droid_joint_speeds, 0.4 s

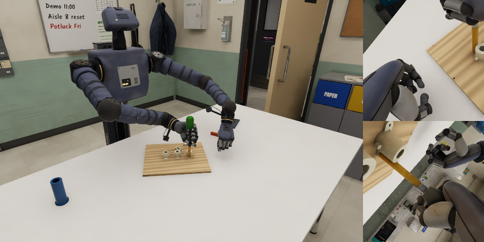R joints 74 9 -114 96 -13 -85 19, 593 15 130, 86 -51 -9, 49 86 -15, 0, tips 36 63 103, 20 34 73, 5 33 72, -9 28 69, -21 28 68. L joints 61 40 -72 71 95 -50 -27, 617 179 39, -13 -12 -98, -67 75 0, 4, tips 18 -33 106, 18 -61 108, 6 -44 74, -10 -40 66, -21 -39 59. Torso joints 665. Camera 1186 -617 624, -66 63 -41, 69 73 0

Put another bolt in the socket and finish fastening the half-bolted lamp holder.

[0.01, 0.00, 0.02, 0.02, 0.02, -0.01, -0.02, 1.00, 0.000, 0.000, 0.000, 0.000, 0.000, 0.000, 0.001, 0.000, -0.003, 0.000, 0.000, 0.000, 0.000, 0.000, 0.000, 0.00, 0.00, 0.00, -0.01, 0.00, 0.00, 0.00, 0.96, 0.000, 0.000, 0.000, 0.000, 0.000, 0.000, 0.000, 0.000, 0.000, 0.000, 0.000, 0.000, 0.000, 0.000, 0.000, 0.000]
